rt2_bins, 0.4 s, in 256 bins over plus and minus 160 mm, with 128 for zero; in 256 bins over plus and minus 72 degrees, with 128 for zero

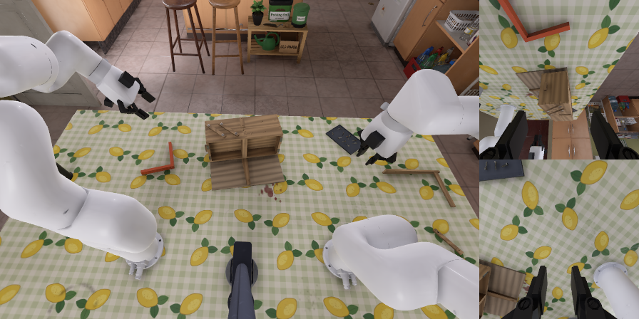R 322 -380 229, 0 0 -100, -85 -53 -1, 30. L 479 353 255, 0 -57 -82, 100 0 0, 75. Camera -89 3 796, 55 2 -83, 4 -100 0

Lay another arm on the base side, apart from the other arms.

0 102 63 123 128 128 94 169 128 128 128 128 128 128 40
